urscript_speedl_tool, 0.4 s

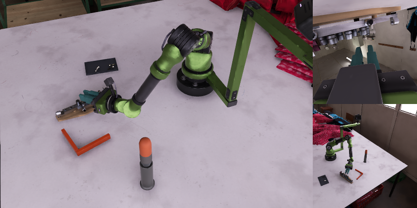R -279 776 836, -87 16 47, -48 0 -88, 15. Camera 858, -1 70 71, 100 1 0

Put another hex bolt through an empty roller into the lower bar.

speedl(in_tool([-0.040, -0.106, 0.057, 0.58, 0.59, 0.18]), a=5)
rq_move(204)
